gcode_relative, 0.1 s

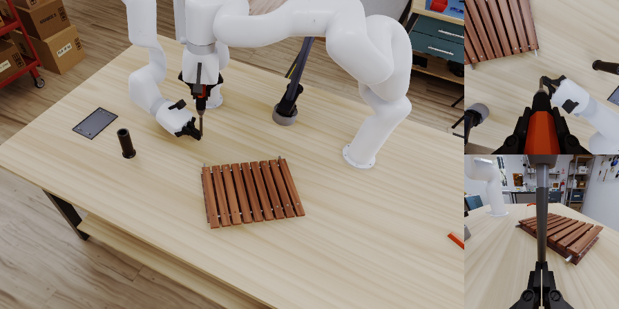R 321 -244 77, 11 97 -22, 99 -11 0, 2. L 324 -219 285, -1 -1 -100, 40 -92 1, 30. Camera 958 134 887, -59 -21 -78, -42 90 8

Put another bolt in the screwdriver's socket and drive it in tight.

T1 G91 G1 X0.0 Y0.0 Z0.0 A0.0 B0.0 C0.0 S0.0
T2 G91 G1 X0.0 Y0.0 Z-1.5 A0.0 B0.0 C0.0 S0.0
